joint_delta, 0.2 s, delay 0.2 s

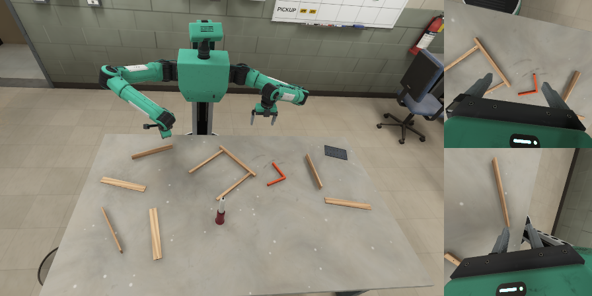R joints 114 37 -118 100 -57 103 -60, 491 -236 210, -49 -24 -83, -75 -37 55, 40. L joints 80 63 -55 118 98 -115 55, 476 334 281, 0 0 -100, 0 100 0, 110. Torso joints 555. Base. Camera 1468 -22 1127, -68 10 -73, 6 100 8

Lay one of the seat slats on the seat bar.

R417500474489450438513500 L500500500501500500500500
